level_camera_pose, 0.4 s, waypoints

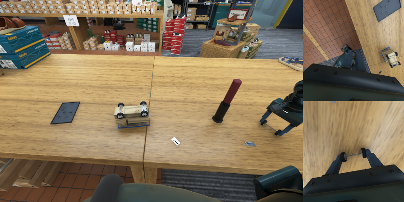R 545 471 353, 0 100 0, -43 0 90, 71. L -376 215 193, 0 100 0, 63 0 78, 12. Base. Head -16 42. Camera 496, 0 67 74, 100 0 0
R636618338500600500457500590071 L406554298500600500563500578012 B500500500 E500500

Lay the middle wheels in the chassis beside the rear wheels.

R633608336500600500457500590067 E501500
